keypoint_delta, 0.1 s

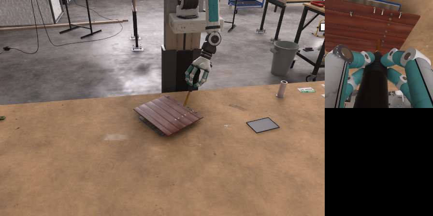R 167 666 1216, -38 86 -33, -1 -36 -93, 26, tips 0 -24 146, 18 -7 144, 10 15 144, -14 16 145, -24 -8 145. Base. Camera 864, 0 56 83, 100 0 0

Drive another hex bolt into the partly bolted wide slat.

R519510519477480475497498503t498525484i483496492m489494494r512473481l538503472 B500500500
